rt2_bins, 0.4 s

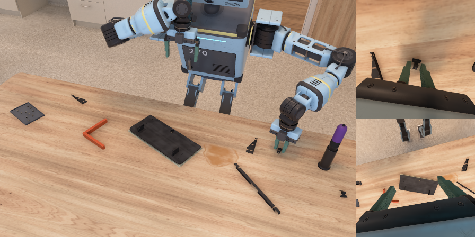R 360 -63 321, 0 0 -100, 0 100 0, 110. L 446 402 20, 0 1 -100, 35 94 1, 24. Base. Camera 1442 256 942, -73 -22 -65, -30 95 1

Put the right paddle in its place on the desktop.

0 128 128 128 128 128 128 0 128 128 128 128 128 126 228 128 128 128
